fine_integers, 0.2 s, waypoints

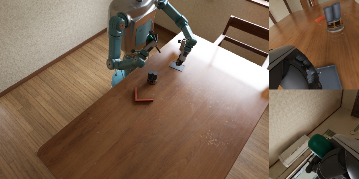R 349 -180 1177, -58 68 45, 81 40 44, 0, tips 10 52 118, 20 35 117, 6 40 75. L 480 43 787, -32 -18 -93, -51 86 1, 0, tips 18 -40 106, 19 -53 107, 7 -44 66. Base. Camera 1017 -1137 2031, -40 47 -79, 76 65 1
34891,-17989,117652,-2105,-11695,-12239,0,1008,5165,11840,1981,3514,11713,634,4036,7529,47971,4330,78662,7308,-26766,1311,0,1786,-3992,10551,1905,-5299,10710,682,-4450,6589,0,0,0

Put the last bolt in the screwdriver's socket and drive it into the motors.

34927,-17423,117545,-2097,-11753,-12231,0,1916,7156,10746,2261,2297,10880,663,4036,7054,46221,3511,80379,8430,-25015,3183,0,1800,-4111,10495,1910,-5143,10635,680,-4456,6614,2,-20,0
